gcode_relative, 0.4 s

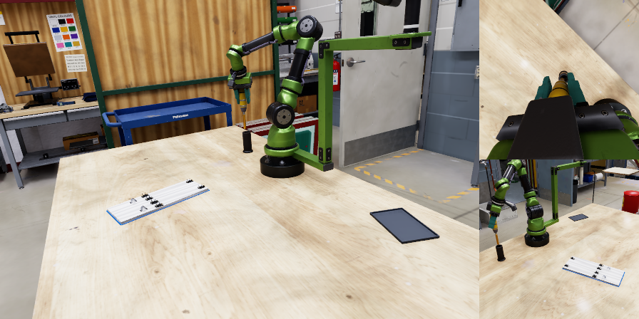R -1 -305 236, -24 -31 -92, -79 61 0, 33. Camera 621 1013 473, -38 -86 -33, -90 43 -8

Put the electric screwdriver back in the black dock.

G91 G1 X-3.8 Y2.7 Z-18.6 A0.0 B0.0 C0.0 S0.0
